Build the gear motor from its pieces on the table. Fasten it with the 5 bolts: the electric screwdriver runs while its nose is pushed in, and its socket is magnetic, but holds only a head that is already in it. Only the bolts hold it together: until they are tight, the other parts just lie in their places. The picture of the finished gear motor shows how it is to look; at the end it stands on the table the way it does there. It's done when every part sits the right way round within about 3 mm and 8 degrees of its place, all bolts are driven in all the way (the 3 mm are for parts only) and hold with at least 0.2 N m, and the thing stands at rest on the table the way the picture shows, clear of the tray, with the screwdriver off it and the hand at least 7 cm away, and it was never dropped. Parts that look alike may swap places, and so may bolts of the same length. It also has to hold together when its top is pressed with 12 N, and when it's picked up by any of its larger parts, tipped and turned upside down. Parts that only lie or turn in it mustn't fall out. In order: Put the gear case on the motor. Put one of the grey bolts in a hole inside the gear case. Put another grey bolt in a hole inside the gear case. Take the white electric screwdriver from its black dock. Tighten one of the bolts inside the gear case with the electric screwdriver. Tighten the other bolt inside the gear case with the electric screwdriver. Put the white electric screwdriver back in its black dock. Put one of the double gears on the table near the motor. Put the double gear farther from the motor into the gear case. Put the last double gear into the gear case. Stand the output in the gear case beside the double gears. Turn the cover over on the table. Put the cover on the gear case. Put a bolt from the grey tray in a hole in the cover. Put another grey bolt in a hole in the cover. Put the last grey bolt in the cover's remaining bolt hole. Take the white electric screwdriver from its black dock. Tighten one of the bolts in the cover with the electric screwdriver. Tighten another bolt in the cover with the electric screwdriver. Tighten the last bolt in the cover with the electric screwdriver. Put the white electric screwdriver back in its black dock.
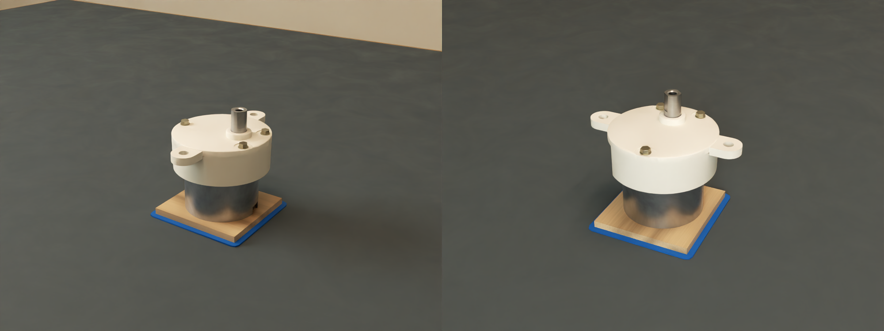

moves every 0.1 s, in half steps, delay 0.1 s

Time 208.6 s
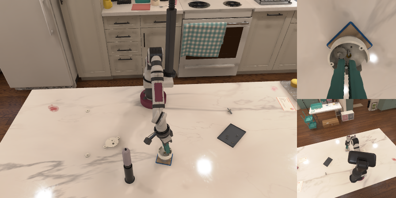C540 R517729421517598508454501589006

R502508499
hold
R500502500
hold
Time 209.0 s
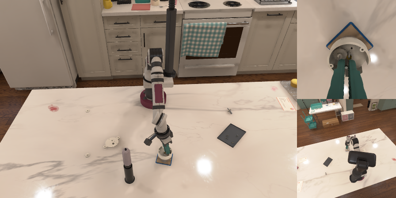C540 R517730421517598508454501589006

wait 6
R500500500500500500515
R500500500500500500504
R500498500
R502482499
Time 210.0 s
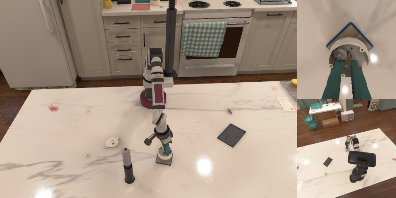C540 R517730421517598508454501589011

R503460497
R503446497
R503442500
R501460502
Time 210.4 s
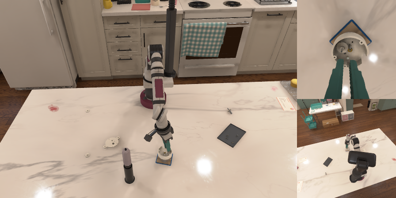C540 R518722421517598507454501589010

hold
hold
hold
hold
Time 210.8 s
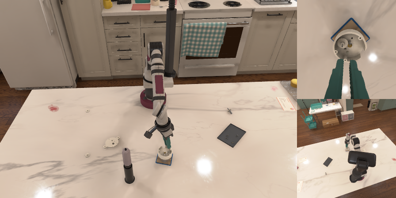C540 R518718421517598508454501589010

hold
hold
hold
hold
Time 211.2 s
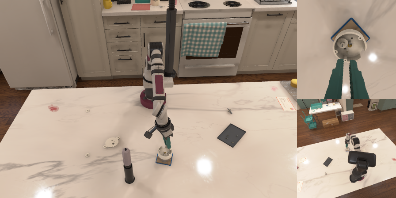C540 R518718421517598508454501589010

hold
hold
hold
hold
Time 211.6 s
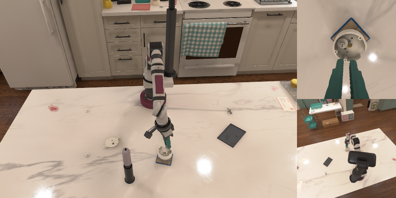C540 R518718421517598508454501589010

hold
hold
hold
hold
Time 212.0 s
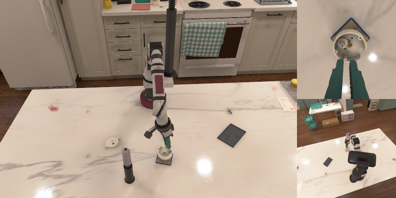C540 R518718421517598508454501589010

hold
hold
hold
hold
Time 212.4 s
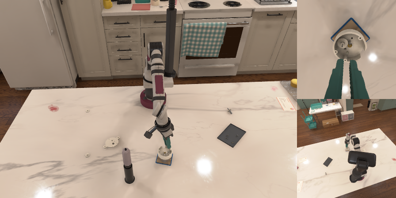C540 R518718421517598508454501589010

hold
hold
hold
hold
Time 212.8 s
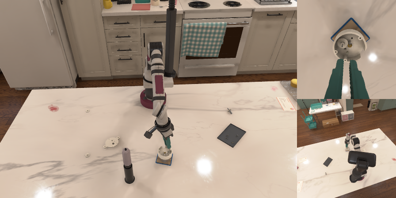C540 R518718421517598508454501589010

hold
hold
hold
hold
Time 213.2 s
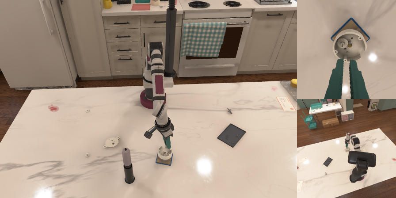C540 R518718421517598508454501589010

hold
hold
hold
hold
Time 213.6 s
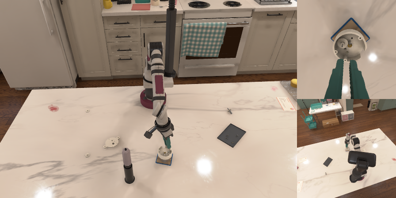C540 R518718421517598508454501589010

hold
hold
hold
hold
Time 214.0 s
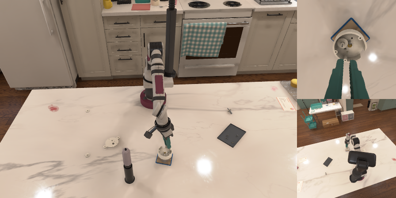C540 R518718421517598508454501589010

hold
hold
hold
hold
